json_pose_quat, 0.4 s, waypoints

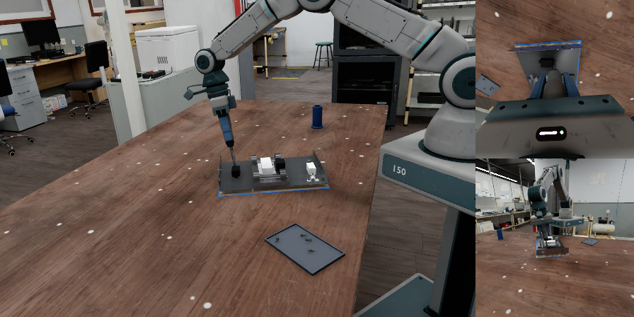R 376 -507 128, -5 21 -98, -51 -84 -15, 34. Base. Camera 864 394 497, -45 -80 -40, -85 52 -7
{"arm": {"position": [0.376, -0.507, 0.128], "rotation": [0.094, -0.959, 0.262, 0.054], "gripper": 0.034}, "base": [0.000, 0.000, 0.000]}

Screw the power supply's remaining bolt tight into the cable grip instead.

{"arm": {"position": [0.374, -0.504, 0.127], "rotation": [0.080, -0.960, 0.263, 0.050], "gripper": 0.000}}
